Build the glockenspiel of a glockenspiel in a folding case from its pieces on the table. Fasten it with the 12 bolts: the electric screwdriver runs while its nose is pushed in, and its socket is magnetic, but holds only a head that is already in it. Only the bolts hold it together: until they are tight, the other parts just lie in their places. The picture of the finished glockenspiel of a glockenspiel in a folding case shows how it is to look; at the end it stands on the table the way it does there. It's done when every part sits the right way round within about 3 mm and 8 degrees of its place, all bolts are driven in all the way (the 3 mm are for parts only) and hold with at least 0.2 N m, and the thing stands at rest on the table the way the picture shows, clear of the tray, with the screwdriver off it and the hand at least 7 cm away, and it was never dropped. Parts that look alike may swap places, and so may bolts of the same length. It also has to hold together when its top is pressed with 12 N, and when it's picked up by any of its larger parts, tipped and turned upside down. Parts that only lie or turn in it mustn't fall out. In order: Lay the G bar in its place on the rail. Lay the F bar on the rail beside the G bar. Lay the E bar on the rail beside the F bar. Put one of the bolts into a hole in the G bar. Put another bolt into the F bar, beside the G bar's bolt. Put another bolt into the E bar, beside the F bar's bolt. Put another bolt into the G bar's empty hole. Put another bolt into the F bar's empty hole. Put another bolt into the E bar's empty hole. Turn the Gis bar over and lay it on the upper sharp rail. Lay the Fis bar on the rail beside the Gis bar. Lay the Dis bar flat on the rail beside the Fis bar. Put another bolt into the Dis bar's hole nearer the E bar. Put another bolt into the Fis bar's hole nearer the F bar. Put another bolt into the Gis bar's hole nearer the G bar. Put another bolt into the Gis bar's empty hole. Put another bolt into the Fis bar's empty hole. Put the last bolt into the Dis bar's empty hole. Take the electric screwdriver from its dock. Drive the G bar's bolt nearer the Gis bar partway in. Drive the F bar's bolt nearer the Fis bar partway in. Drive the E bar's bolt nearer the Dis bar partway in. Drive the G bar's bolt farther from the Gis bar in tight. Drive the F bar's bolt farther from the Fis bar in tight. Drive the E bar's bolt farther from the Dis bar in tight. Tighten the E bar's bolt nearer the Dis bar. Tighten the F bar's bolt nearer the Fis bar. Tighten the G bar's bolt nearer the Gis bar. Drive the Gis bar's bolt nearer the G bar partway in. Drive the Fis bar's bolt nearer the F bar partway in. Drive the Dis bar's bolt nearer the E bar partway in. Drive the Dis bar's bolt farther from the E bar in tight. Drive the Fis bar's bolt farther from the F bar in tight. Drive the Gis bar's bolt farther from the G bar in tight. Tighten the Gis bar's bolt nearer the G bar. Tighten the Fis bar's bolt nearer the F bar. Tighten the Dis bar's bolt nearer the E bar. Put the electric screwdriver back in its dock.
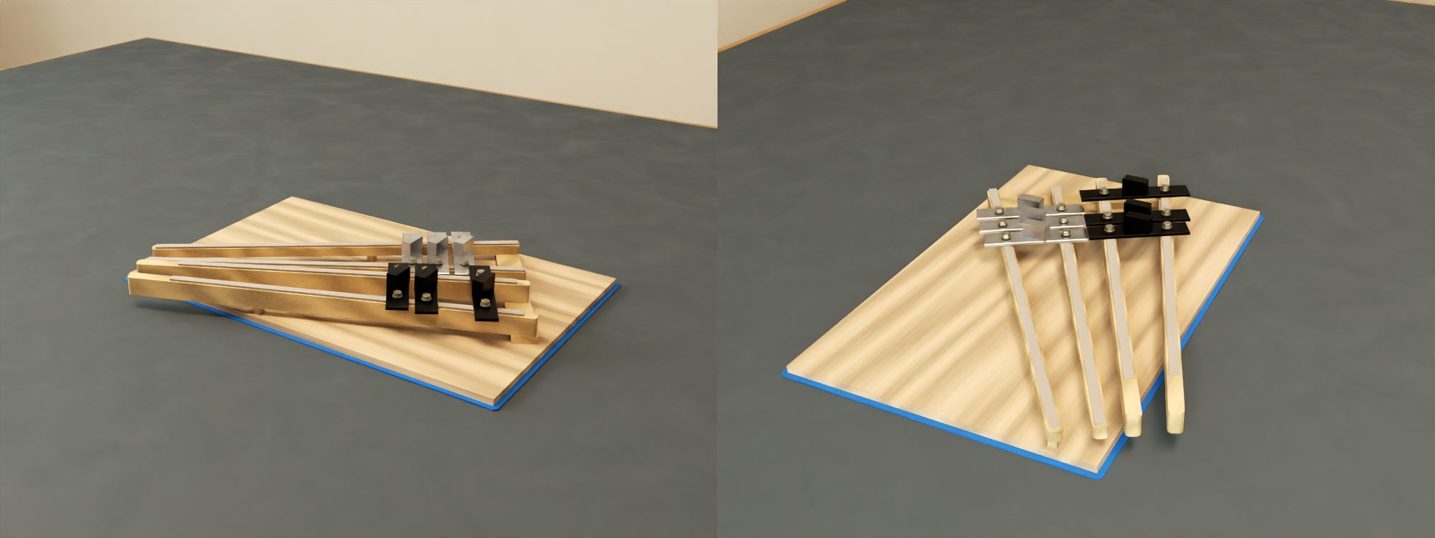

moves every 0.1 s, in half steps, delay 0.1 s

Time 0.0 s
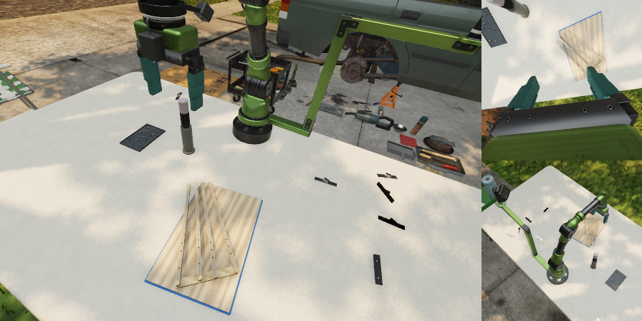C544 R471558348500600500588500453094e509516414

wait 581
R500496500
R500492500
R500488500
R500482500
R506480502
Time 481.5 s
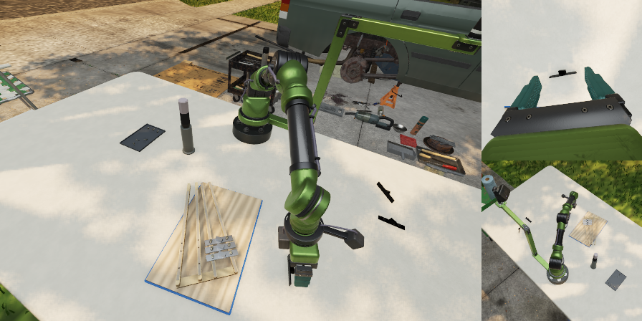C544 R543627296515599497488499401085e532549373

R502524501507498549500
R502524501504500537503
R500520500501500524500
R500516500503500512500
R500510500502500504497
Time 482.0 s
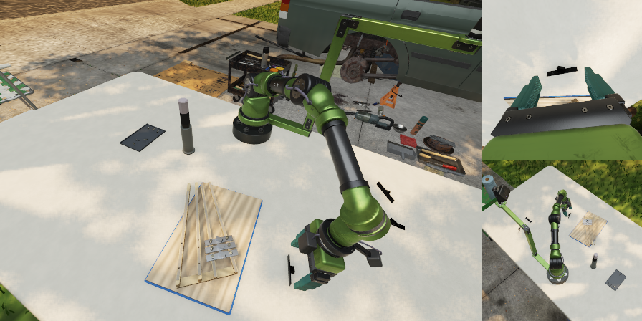C544 R543632296476597502489499401088e547560371

R498506499
R500502500
hold
hold
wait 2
R500500500500498500503
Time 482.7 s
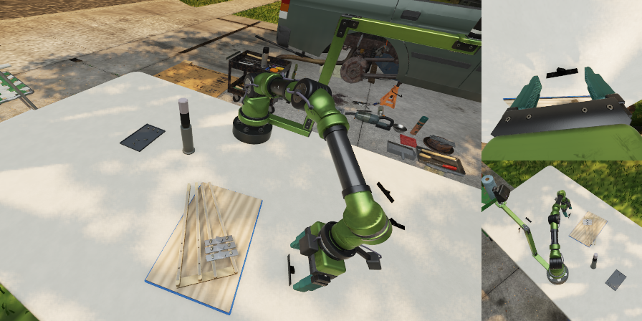C544 R543634296474596503489500401085e547562370

hold
R500500500500500500500
hold
R500500500500500500497
hold
hold
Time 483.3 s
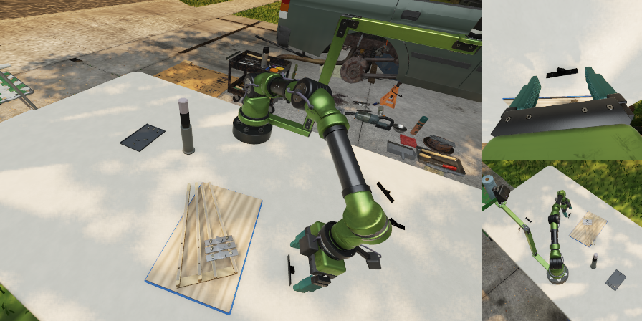C544 R543634296474596503490500401088e547562370

hold
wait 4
R500500500500500500503
hold
hold
R500500500500500500497
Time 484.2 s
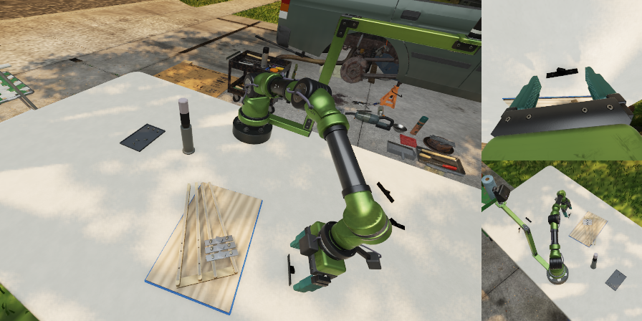C544 R543634296474596503490500401087e547561370

hold
hold
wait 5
R500502500500500500503
R500508500
R499516502
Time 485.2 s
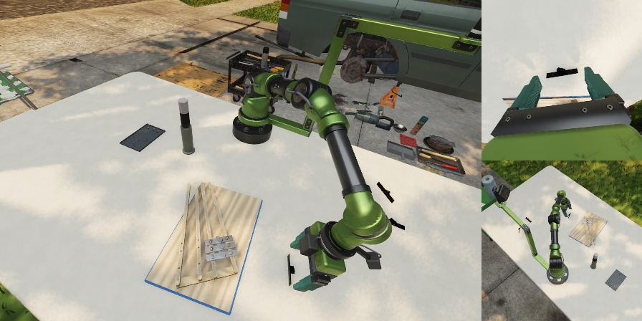C544 R543634296474596503490500401084e547562370

R499520502
R500520500500500500497
R500520500
R500518500
R500516500
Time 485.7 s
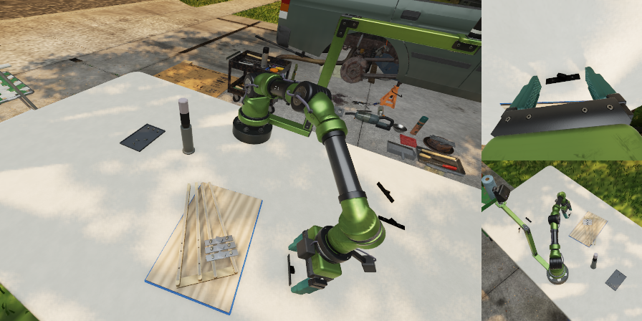C544 R543639296474596503490500401087e548563370

R500512500500500500497
hold
R500500500500500500497
hold
R500500500500500500497
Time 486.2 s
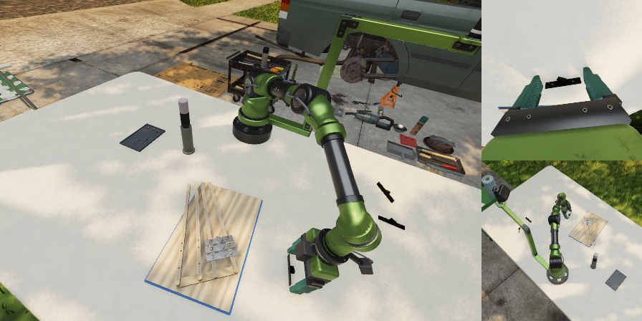C544 R543641296474596503490500401080e548564369

hold
R500500500500500500497
hold
R500500500500500500497
hold
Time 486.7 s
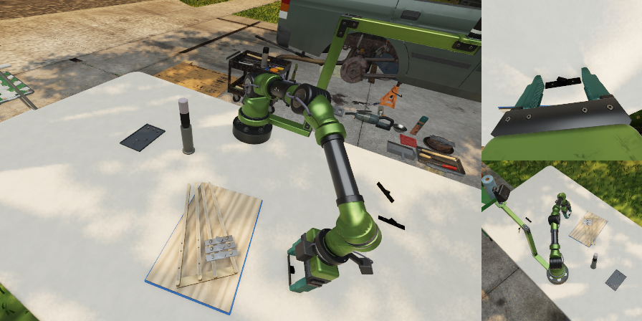C544 R543641296474596503490500401074e548564369

R500500500500500500497
hold
R500500500500500500497
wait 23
R500498500
R500492500
R500486500
R502484501500500497500
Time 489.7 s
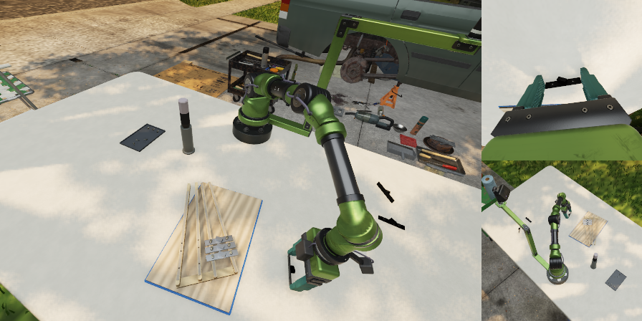C544 R543640296474596503490500401070e548564369

R502480501499500494500
R502476504498500486500
R505474507497500472500e477454513
R505476509496500459500
R505478514495500448500
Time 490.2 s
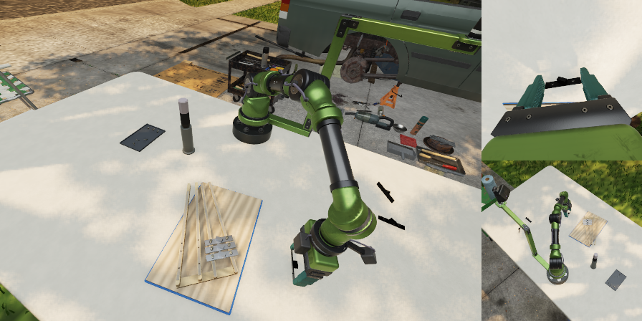C544 R544634298489599501490500401070e545557371

R508480516495500438500
R508486516493500434500
R508494516493500434500
R508502516493500434500
R505508517493500434500
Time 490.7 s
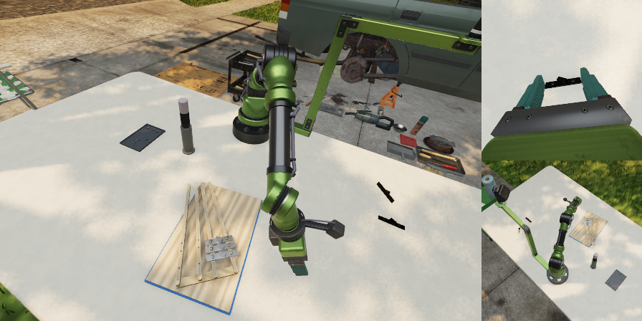C544 R546631302546589496490500400070e524545374

R502512517493500434500
R500516516494500439500
R500520513495500448500
R501520511496500459500
R501520506495500473500
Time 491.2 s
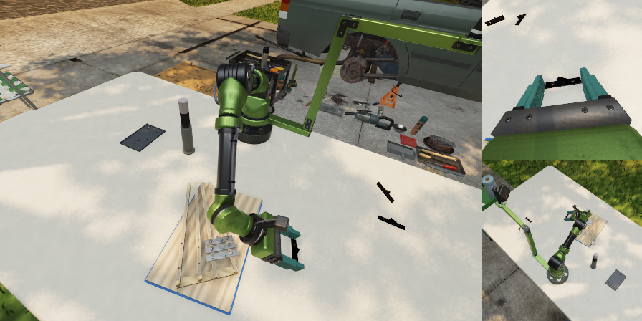C544 R547635306586551492490500400070e500556372

R500518503498500486500
R500514503
R500508500
R500504500
hold
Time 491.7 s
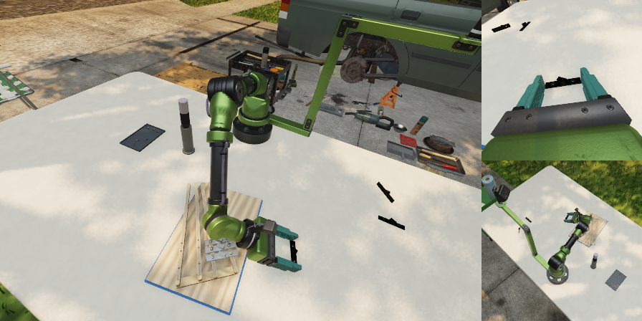C544 R547638307590543491490500400070e496563371

hold
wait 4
R500502500
R500506500
R500506500
R500508500
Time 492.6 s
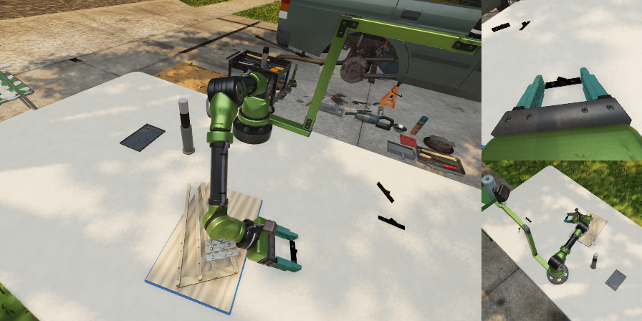C544 R547639307590543491490500400070e496564371

R500506500
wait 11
R500506500500500500524
hold
R500506500500500503500
hold
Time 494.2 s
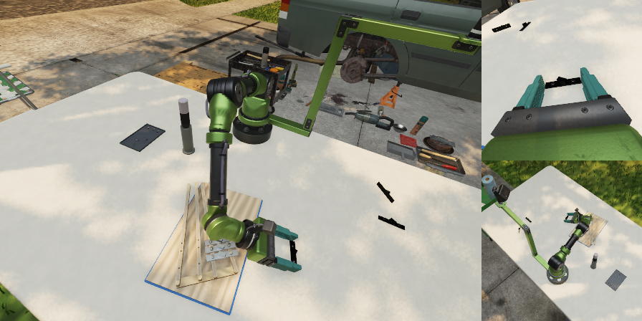C544 R547639306590542491490500401077e495564371

hold
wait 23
R502502504
R502500504
R502494501
R500486500
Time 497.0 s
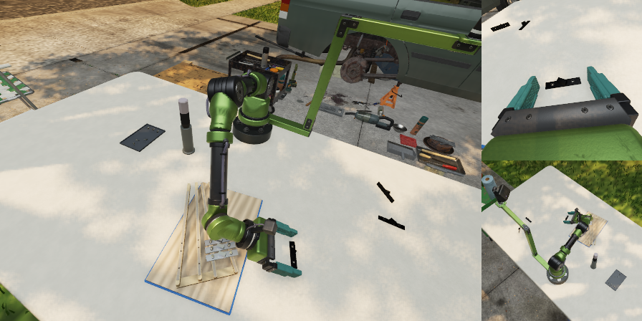C544 R547639307590543491490500400094e496564371

R500478500502500501500
R500474500502502504497
R500472500506504512500
R499472502510506520500
R496476502517508531500
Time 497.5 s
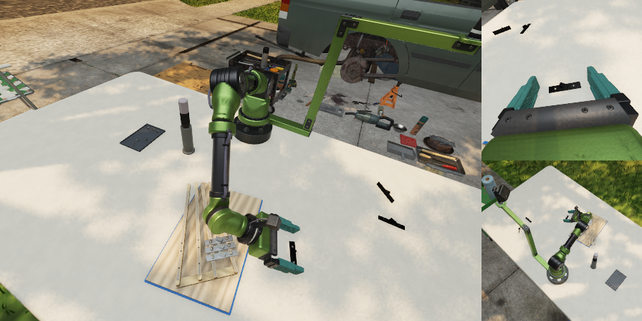C544 R547633307588547491489502401094e498557373

R495478503522512540497
R495476503523516546500
R493478502522518550497
R493484502521520552500
R493492502521522552497
